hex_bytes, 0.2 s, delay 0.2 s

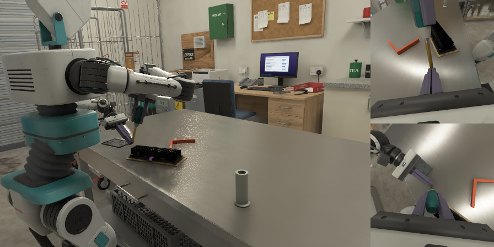R -252 311 1355, -33 91 24, 94 34 -2, 30. L -307 434 1398, 59 68 -44, -60 0 -80, 2. Base. Camera 472, -1 25 97, 100 6 0

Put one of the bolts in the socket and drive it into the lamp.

7FF7F78268057F4906FFF800800800800800800FFF800800800
